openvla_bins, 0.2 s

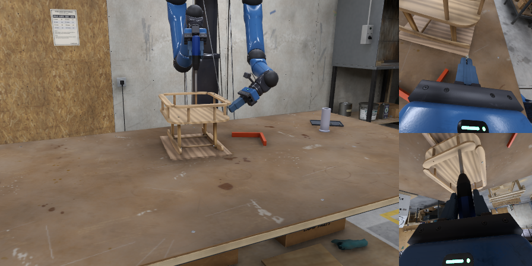R -14 -322 1412, 4 92 -40, 100 -2 6, 36. L 142 -109 1503, -79 61 -12, -33 -25 91, 2. Base. Camera 406, 0 -96 -26

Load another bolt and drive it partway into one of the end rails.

127 126 127 129 120 126 1 128 128 128 128 128 128 1 128 128 128
